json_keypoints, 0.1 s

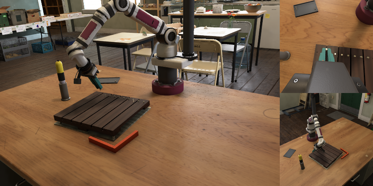R 312 -196 89, -54 -15 -83, -18 98 -6, 6. Camera 1049 673 506, -71 -59 -38, -62 78 -7
{"arm": {"points": [375.8, -177.6, 188.3, 313.9, -208.6, 89.4, 309.2, -182.9, 87.8]}}

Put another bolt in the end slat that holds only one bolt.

{"arm": {"points": [393.8, -163.5, 170.0, 323.3, -192.0, 76.7, 319.7, -172.4, 75.4]}}
